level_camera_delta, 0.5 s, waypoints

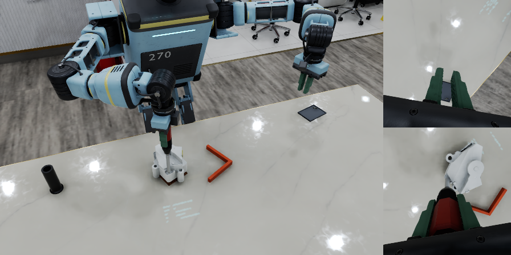R -83 675 701, 0 100 1, 20 -1 98, 33. L 422 644 943, 0 100 -1, -61 0 79, 15. Camera 910, 0 67 75, 100 0 0

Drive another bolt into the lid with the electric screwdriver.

R500512500500500500487 L500500500
